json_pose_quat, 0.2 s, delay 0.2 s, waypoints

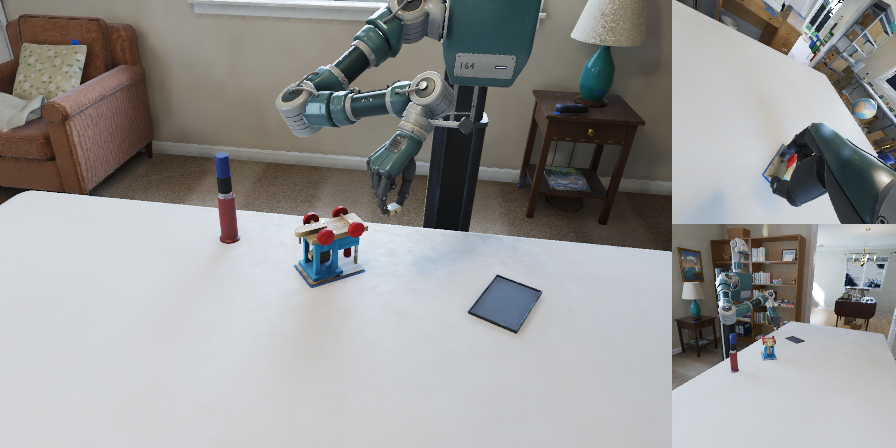R 476 -160 163, 0 0 -100, 75 -66 0, 14, tips 15 27 124, 15 67 125, 6 45 63, -10 43 56, -22 42 51. Base. Camera 1398 -135 662, -85 -13 -51, -15 99 1
{"arm": {"position": [0.476, -0.160, 0.163], "rotation": [0.001, 0.911, 0.412, 0.002], "gripper": 0.014, "thumb": [0.015, 0.027, 0.124], "index": [0.015, 0.067, 0.125], "middle": [0.006, 0.045, 0.063], "ring": [-0.010, 0.043, 0.056], "little": [-0.022, 0.042, 0.051]}, "base": [0.000, 0.000, 0.000]}

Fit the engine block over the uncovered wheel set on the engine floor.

{"arm": {"position": [0.471, -0.194, 0.164], "rotation": [0.000, 0.922, 0.388, 0.001], "gripper": 0.000, "thumb": [0.016, 0.039, 0.121], "index": [0.017, 0.056, 0.122], "ring": [-0.010, 0.041, 0.057], "little": [-0.021, 0.041, 0.051]}}
